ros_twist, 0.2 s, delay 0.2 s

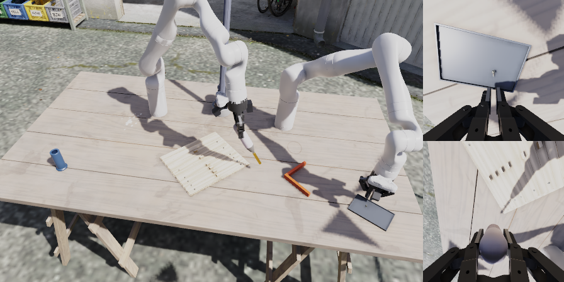R 400 124 226, 9 16 -98, -97 -23 -13, 35. L 488 657 45, -9 3 -100, -35 -94 0, 8. Camera 1323 159 1017, -72 -12 -68, -16 99 0

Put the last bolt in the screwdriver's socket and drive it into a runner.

right_twist: {linear: {x: 0.000, y: 0.000, z: 0.000}, angular: {x: 0.00, y: 0.00, z: 0.00}}
right_gripper: {position: 0.025}
left_twist: {linear: {x: 0.025, y: -0.007, z: -0.013}, angular: {x: 0.00, y: 0.00, z: -0.09}}
left_gripper: {position: 0.009}
